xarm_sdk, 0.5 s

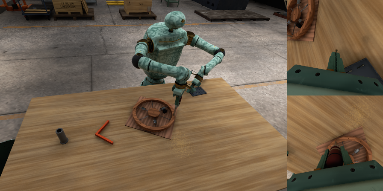R 629 -271 940, 9 5 -99, 50 -87 0, 35. L 477 -2 812, 2 -58 -81, -50 70 -51, 2. Base. Camera 1128 -873 1631, -62 41 -66, 50 86 6
right.set_servo_cartesian([629.4, -270.9, 940.4, -180.0, -6.2, 30.0])
right.set_gripper_position(268)
left.set_servo_cartesian([476.7, -1.5, 812.0, -147.9, -16.1, -154.6])
left.set_gripper_position(13)
base.move(0.0, 0.0, 0.0)

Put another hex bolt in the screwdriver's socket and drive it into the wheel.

right.set_servo_cartesian([629.3, -271.6, 937.0, -180.0, -5.9, 29.9])
right.set_gripper_position(191)
left.set_servo_cartesian([487.3, -52.1, 825.3, -138.3, -44.5, -139.4])
left.set_gripper_position(0)
